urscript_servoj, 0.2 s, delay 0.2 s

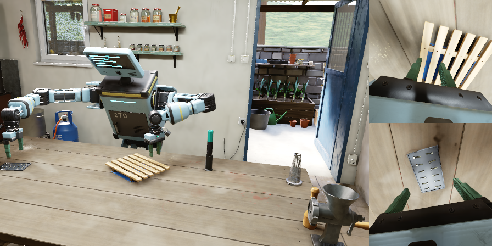R joints 122 58 -102 73 -85 79 91, 577 -470 92, 2 1 -100, -97 -23 -2, 110. L joints 137 65 -117 130 -92 77 125, 392 289 101, 0 0 -100, 87 -48 0, 44. Torso joints 373. Base. Camera 1821 790 691, -94 -22 -26, -24 97 3
servoj([2.1337, 1.0158, -1.7877, 1.2796, -1.4911, 1.3839, 1.5934]) # right
rq_move(0) # right
servoj([2.3858, 1.1394, -2.0392, 2.2732, -1.6034, 1.3391, 2.1746]) # left
rq_move(154) # left
set_torso([0.373])
set_base([0.000, 0.000, 0.0000])

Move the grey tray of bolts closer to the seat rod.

servoj([2.0814, 0.9634, -1.7885, 1.1650, -1.4812, 1.3648, 1.5158]) # right
servoj([2.3869, 1.1402, -2.0388, 2.2738, -1.6027, 1.3392, 2.1737]) # left
